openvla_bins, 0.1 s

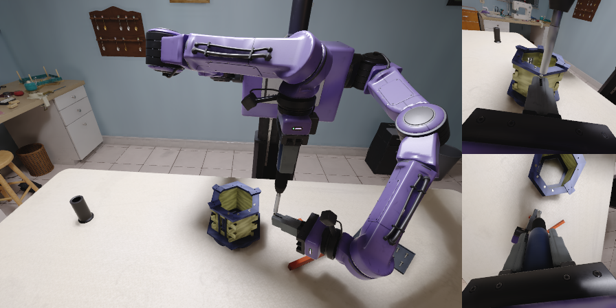R 121 17 489, 0 83 56, 8 -56 82, 35. L 125 177 588, -77 -19 61, 62 -43 65, 2. Base. Camera 620, 1 -83 -56

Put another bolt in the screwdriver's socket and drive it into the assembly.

128 130 129 128 128 128 67 128 128 128 128 128 128 9 128 128 128
